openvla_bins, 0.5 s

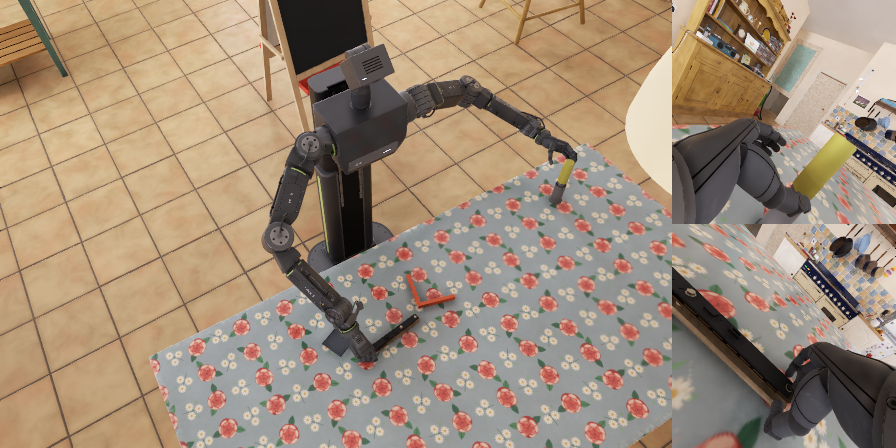R 98 425 1856, 10 63 77, 64 55 -53, 20, tips 14 16 91, 14 62 92, 6 37 62, -8 34 56, -18 33 50. L 839 -232 2119, -3 91 -42, -99 5 16, 66, tips 12 0 104, 18 -79 105, 4 -79 105, -11 -79 102, -23 -80 90. Base. Camera 2513, -6 -60 -80

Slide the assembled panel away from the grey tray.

128 99 112 128 128 128 68 128 126 128 128 130 128 128 128 128 128 128 128 128 128 128 128 128 128 128 128 128 211 128 128 128 128 128 128 128 128 128 128 128 128 128 128 128 128 128 128
